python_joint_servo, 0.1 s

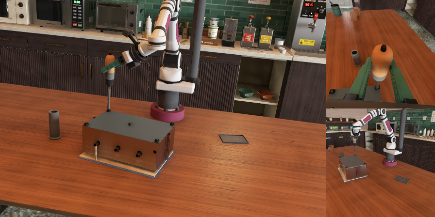R joints 1 25 98 -86 105 -86, 335 -201 1052, -29 -79 -54, -94 34 0, 35. Camera 1500 181 1355, -93 -13 -35, -16 98 8
arm.servo_j([0.018, 0.438, 1.705, -1.506, 1.826, -1.504])
arm.gripper.move(0.035)

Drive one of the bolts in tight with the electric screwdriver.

arm.servo_j([0.021, 0.433, 1.709, -1.506, 1.828, -1.511])
arm.gripper.move(0.025)
